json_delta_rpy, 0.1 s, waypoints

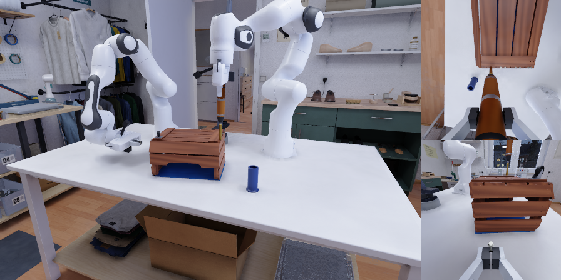R 420 -270 94, -18 98 -11, 98 18 0, 2. L 436 169 358, 1 -3 -100, -97 -23 -1, 31. Camera 1372 523 468, -88 -38 -29, -39 92 -1

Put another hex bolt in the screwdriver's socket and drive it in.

{"right": {"position": {"x": 0.1, "y": 0.3, "z": 0.0}, "rotation": {"roll": -0.1, "pitch": 0.0, "yaw": 0.4}, "grip": 0.04}, "left": {"position": {"x": -1.0, "y": 0.9, "z": -3.5}, "rotation": {"roll": 0.3, "pitch": -0.3, "yaw": 0.0}, "grip": 0.00}}
